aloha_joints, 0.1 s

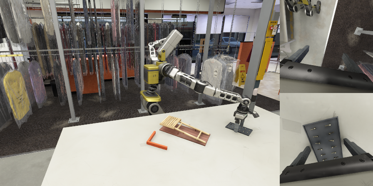R joints 55 69 -61 35 86 -78 26, 373 -676 15, 1 0 -100, -89 -46 -1, 110. L joints -6 127 23 81 126 -107 7, 360 439 416, 0 0 -100, -1 100 0, 110. Torso joints 351. Base. Camera -536 -1432 630, 22 91 -34, 97 -24 -2
[-0.113, 2.224, 0.402, 1.412, 2.205, -1.876, 0.122, 1.00, 0.966, 1.205, -1.060, 0.619, 1.504, -1.370, 0.452, 1.00, 0.351, 0.000, 0.000, 0.000]

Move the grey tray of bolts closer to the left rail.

[-0.114, 2.224, 0.402, 1.411, 2.205, -1.876, 0.122, 1.00, 0.963, 1.201, -1.059, 0.614, 1.504, -1.366, 0.449, 1.00, 0.351, 0.000, 0.000, 0.000]
